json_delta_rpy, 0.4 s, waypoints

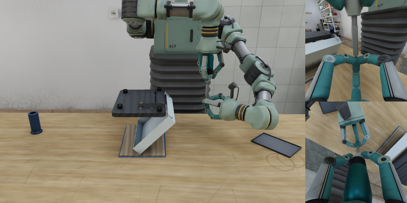R 456 84 241, -1 4 -100, 3 -100 -4, 22, tips 0 -17 146, 22 10 146, -14 10 146. L 457 79 129, -71 -71 -5, -64 61 47, 0, tips 0 8 131, 7 -4 132, -6 -4 131. Base. Camera 1416 -90 515, -93 -4 -37, -4 100 -1

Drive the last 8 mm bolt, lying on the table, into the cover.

{"right": {"position": {"x": -0.2, "y": 0.3, "z": -4.3}, "rotation": {"roll": 0.3, "pitch": 0.2, "yaw": -12.3}, "grip": 0.05, "thumb": {"thumb_x": 0.0, "thumb_y": 26.0, "thumb_z": -16.0}, "index": {"index_x": -33.3, "index_y": -18.6, "index_z": -24.0}, "middle": {"middle_x": 28.6, "middle_y": -17.8, "middle_z": -23.7}}, "left": {"position": {"x": -0.1, "y": 0.1, "z": 0.0}, "thumb": {"thumb_x": 0.0, "thumb_y": -2.4, "thumb_z": -1.7}, "index": {"index_x": -2.2, "index_y": 1.4, "index_z": -2.3}, "middle": {"middle_x": 2.1, "middle_y": 1.1, "middle_z": -1.6}}, "base": {"forward": 0.0, "left": -0.1, "turn_left": 0.0}}
